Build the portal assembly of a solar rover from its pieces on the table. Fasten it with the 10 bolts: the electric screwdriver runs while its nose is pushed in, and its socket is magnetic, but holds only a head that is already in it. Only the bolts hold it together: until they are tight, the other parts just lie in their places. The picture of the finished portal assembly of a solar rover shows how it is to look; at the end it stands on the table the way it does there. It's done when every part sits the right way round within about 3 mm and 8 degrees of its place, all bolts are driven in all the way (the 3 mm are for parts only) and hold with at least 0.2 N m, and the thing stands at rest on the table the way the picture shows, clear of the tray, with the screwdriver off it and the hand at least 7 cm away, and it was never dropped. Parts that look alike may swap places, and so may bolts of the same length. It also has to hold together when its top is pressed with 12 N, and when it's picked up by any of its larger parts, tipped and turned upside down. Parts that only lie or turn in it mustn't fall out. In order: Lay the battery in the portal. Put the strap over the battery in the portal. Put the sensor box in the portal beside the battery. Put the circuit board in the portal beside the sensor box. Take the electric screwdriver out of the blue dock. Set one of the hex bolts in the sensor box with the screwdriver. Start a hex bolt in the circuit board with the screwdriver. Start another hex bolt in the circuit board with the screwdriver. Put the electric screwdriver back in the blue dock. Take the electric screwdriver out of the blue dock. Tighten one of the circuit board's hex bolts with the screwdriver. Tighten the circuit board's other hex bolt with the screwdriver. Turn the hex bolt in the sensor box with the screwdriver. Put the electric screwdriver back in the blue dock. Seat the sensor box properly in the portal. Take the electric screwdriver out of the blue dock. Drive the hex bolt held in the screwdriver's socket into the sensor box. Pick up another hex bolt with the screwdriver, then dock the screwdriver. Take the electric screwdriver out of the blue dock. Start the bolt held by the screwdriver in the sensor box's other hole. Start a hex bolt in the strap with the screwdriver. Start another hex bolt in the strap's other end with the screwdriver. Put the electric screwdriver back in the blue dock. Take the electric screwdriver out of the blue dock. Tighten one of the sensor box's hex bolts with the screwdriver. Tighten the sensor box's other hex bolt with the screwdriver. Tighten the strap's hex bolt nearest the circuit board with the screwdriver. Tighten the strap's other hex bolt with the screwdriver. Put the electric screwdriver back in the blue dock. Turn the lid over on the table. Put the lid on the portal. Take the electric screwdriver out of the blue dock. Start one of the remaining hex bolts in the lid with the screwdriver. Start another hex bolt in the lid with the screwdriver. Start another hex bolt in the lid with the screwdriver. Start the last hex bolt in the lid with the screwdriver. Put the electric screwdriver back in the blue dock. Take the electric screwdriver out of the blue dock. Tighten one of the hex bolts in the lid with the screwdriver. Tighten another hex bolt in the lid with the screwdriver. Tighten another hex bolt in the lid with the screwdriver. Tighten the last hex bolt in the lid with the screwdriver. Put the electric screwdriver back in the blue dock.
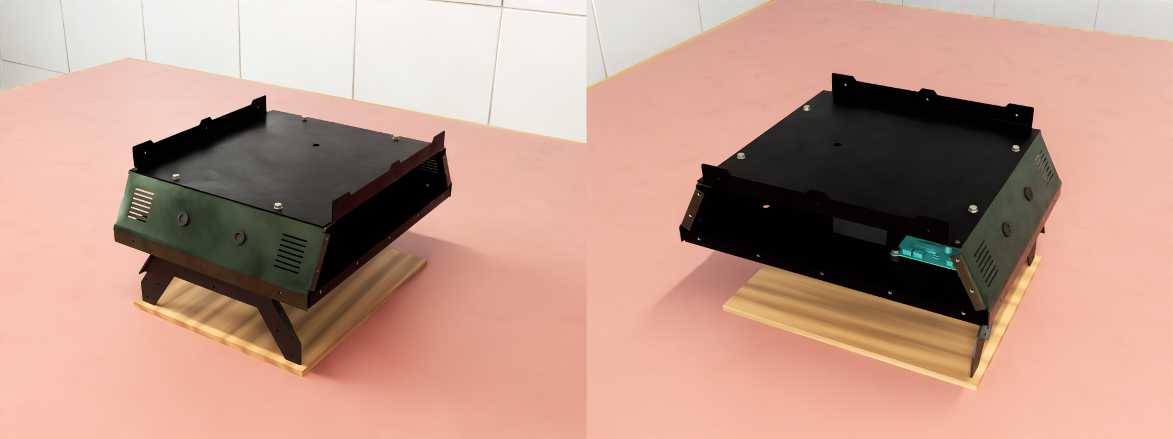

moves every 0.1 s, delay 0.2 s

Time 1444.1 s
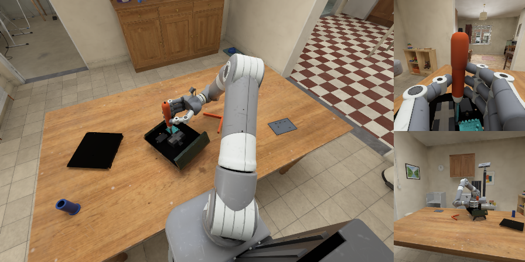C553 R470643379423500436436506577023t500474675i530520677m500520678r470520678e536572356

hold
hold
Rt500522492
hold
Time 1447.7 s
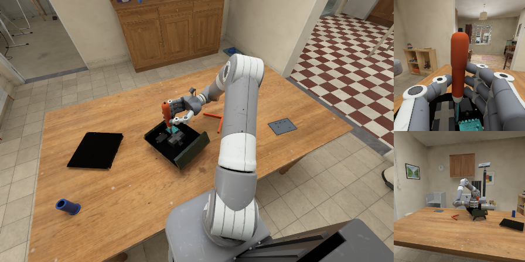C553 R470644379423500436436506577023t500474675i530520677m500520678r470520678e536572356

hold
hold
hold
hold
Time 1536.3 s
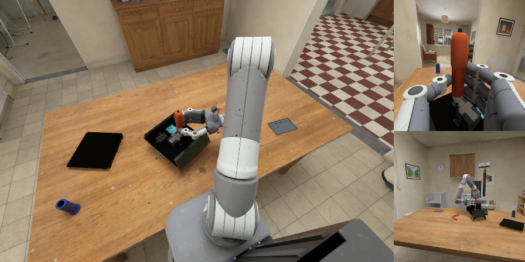C553 R485642366402497482482500598023t500474675i530520677m500520678r470520678e534554343

hold
hold
hold
hold
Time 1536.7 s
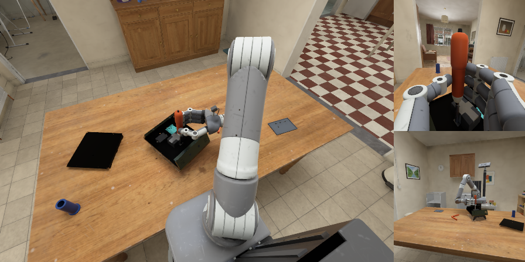C553 R485642366402497482482500598023t500474675i530520677m500520678r470520678e534554343

hold
hold
hold
hold
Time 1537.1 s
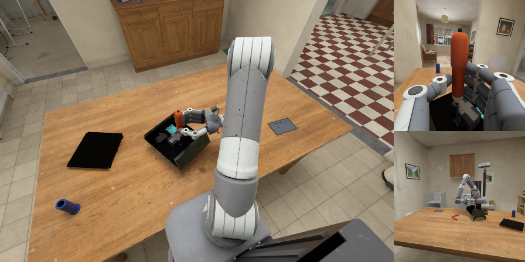C553 R485642366402497482482500598023t500474675i530520677m500520678r470520678e534554343

hold
hold
hold
hold
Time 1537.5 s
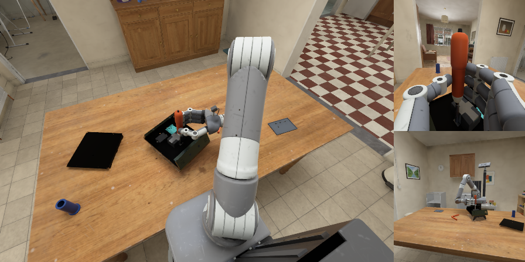C553 R485642366402497482482500598023t500474675i530520677m500520678r470520678e534554343

hold
hold
hold
hold
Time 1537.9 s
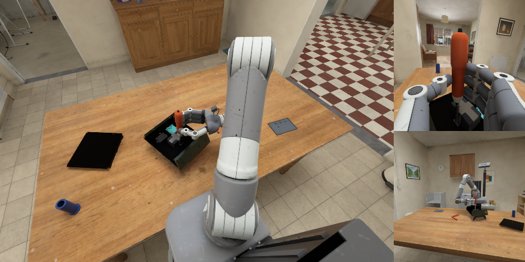C553 R485642366402497482482500598023t500474675i530520677m500520678r470520678e534554343

hold
hold
hold
hold
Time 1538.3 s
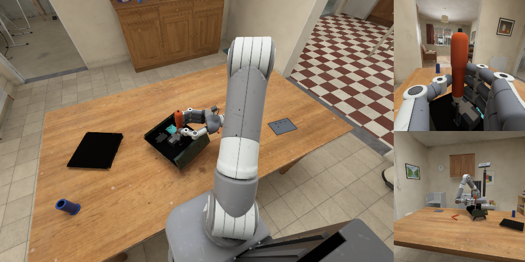C553 R485642366402497482482500598023t500474675i530520677m500520678r470520678e534554343

hold
hold
hold
R500500499
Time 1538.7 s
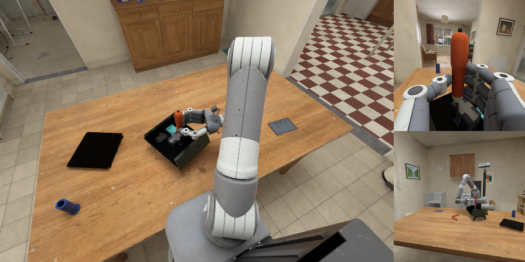C553 R485642366402497482482500598023t500474675i530520677m500520678r470520678e534554343

hold
hold
hold
hold
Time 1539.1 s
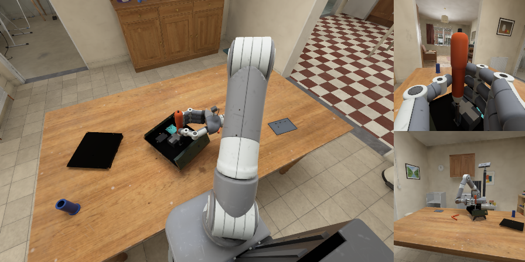C553 R485642366402496482482500598023t500474675i530520677m500520678r470520678e534554343

hold
hold
hold
hold
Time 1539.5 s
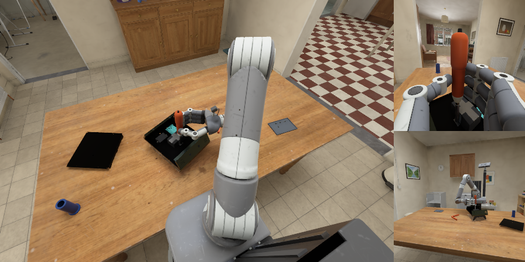C553 R485642366402496482482500598023t500474675i530520677m500520678r470520678e534554343

hold
hold
hold
hold
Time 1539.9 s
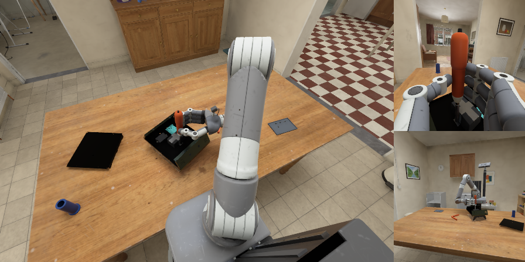C553 R485642366402496482482500598023t500474675i530520677m500520678r470520678e534554343

hold
hold
hold
hold
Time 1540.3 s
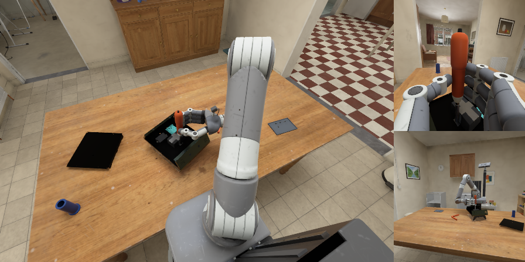C553 R485642366402496482482500598023t500474675i530520677m500520678r470520678e534554343

hold
hold
hold
hold
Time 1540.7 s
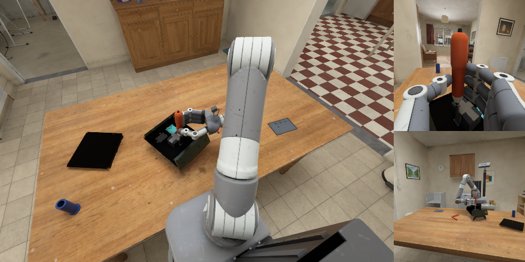C553 R485642366402496482482500598023t500474675i530520677m500520678r470520678e534554343

hold
hold
hold
hold
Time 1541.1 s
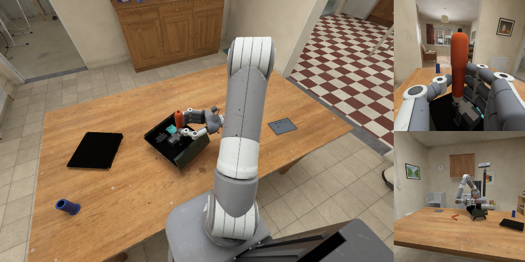C553 R485642366402496482482500598023t500474675i530520677m500520678r470520678e534554343

hold
hold
hold
hold
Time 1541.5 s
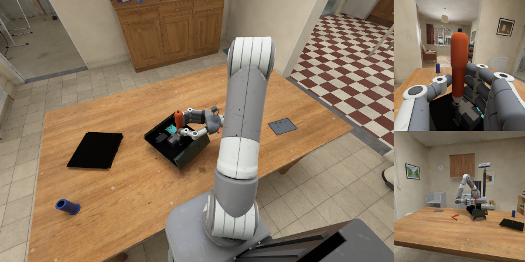C553 R485642366402496482482500598023t500474675i530520677m500520678r470520678e534554343

hold
hold
hold
hold
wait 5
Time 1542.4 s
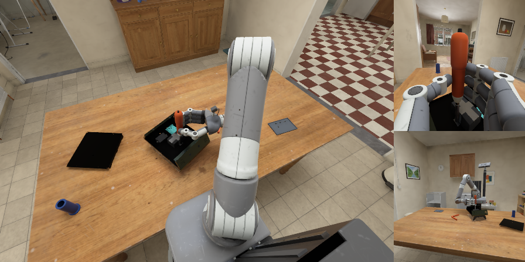C553 R485642366402496482482500598023t500474675i530520677m500520678r470520678e534554343

hold
hold
hold
hold
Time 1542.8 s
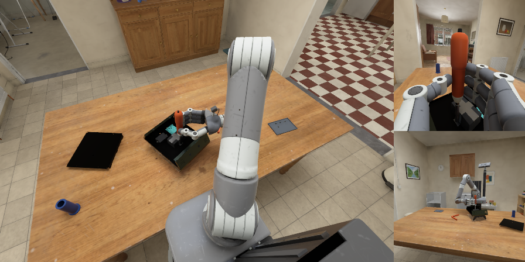C553 R485642366402496482482500598023t500474675i530520677m500520678r470520678e534554343

hold
hold
hold
hold
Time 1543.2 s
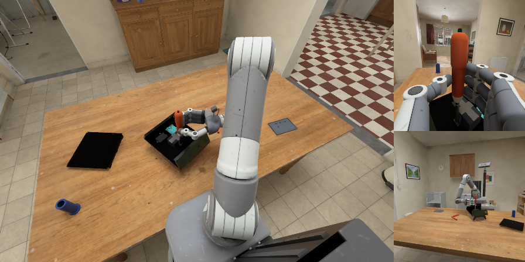C553 R485642366402496482482500598023t500474675i530520677m500520678r470520678e534554343

hold
hold
hold
R500500500
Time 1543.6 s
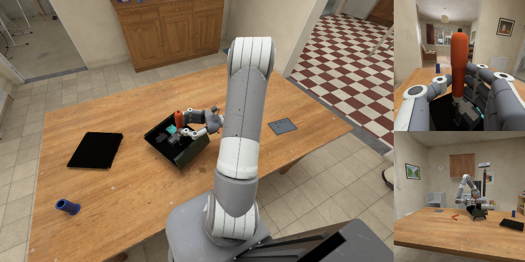C553 R485642366402496482482500598023t500474675i530520677m500520678r470520678e534554343

R500501500
R500502501
R500503500
R500503500
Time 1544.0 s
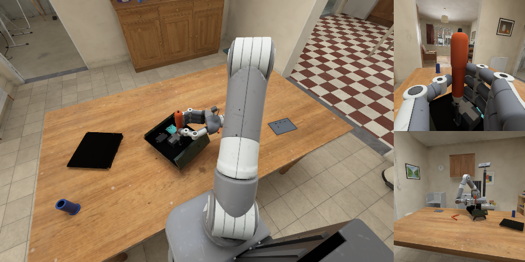C553 R485643366402496482482500598023t500474675i530520677m500520678r470520678e534554343

hold
hold
hold
hold
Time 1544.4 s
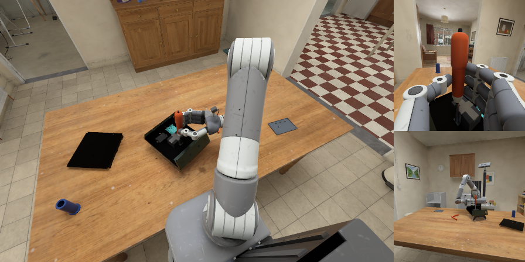C553 R485643366402496482482500598023t500474675i530520677m500520678r470520678e534555344

hold
hold
hold
hold
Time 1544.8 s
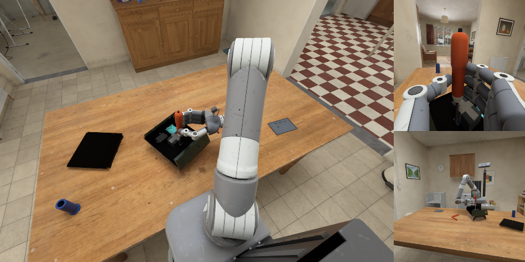C553 R485643366402496482482500598023t500474675i530520677m500520678r470520678e534555344

hold
hold
hold
hold
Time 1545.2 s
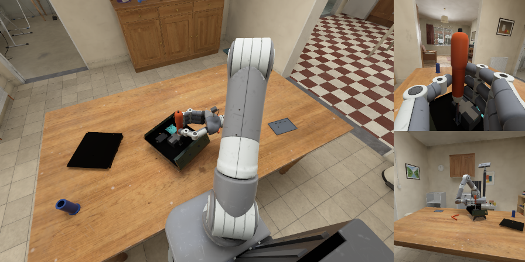C553 R485643366402496482482500598023t500474675i530520677m500520678r470520678e534555344

hold
hold
hold
hold
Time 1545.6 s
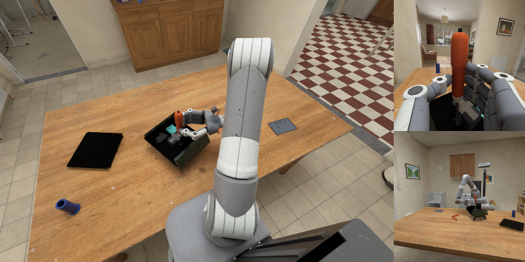C553 R485643366402496482482500598023t500474675i530520677m500520678r470520678e534555344

hold
hold
hold
hold
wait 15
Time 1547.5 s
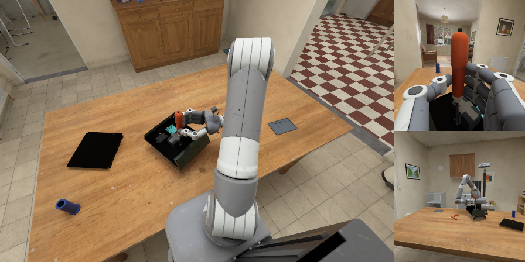C553 R485643366402496482482500598023t500474675i530520677m500520678r470520678e534555344

hold
hold
hold
hold
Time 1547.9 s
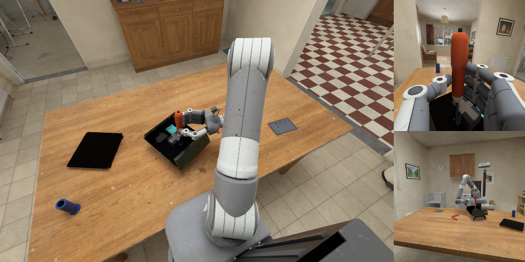C553 R485643366402496482482500598023t500474675i530520677m500520678r470520678e534555344

hold
hold
hold
hold
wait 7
